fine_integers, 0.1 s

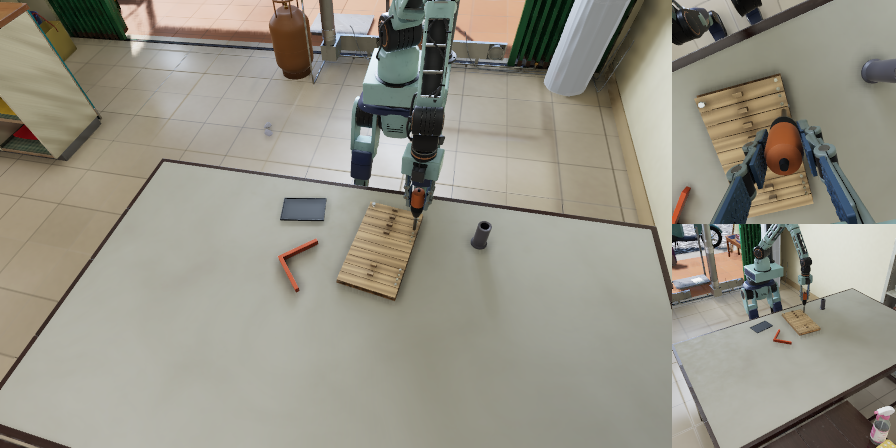R 461 123 160, 0 1 -100, 13 99 1, 37. Base. Camera 1201 130 1025, -57 -20 -80, -23 97 -8
46077,12338,16018,-2124,-31343,-159,3674,0,0,0

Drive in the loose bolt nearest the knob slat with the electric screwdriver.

46033,12354,15785,-2131,-31330,-190,2709,1,-5,0
